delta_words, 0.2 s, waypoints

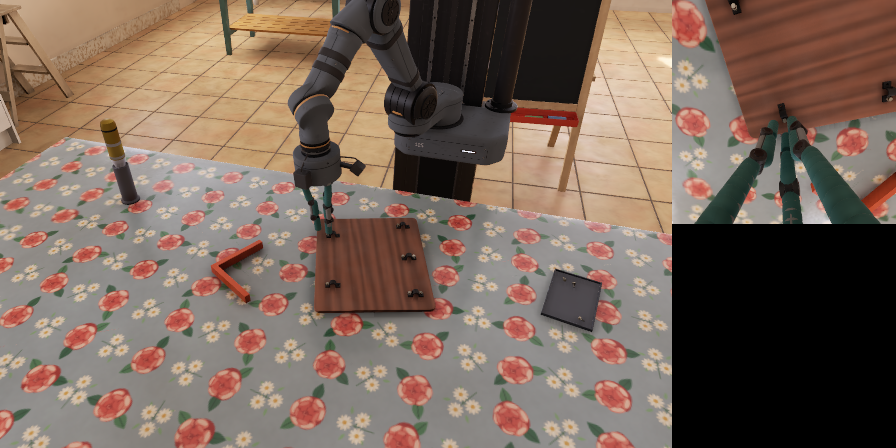R -35 724 955, 7 100 1, 51 -3 -86, 18. Base. Camera 766, -1 60 80, 100 1 0

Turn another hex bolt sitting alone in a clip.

R down 1 tipaway 0 B500500500
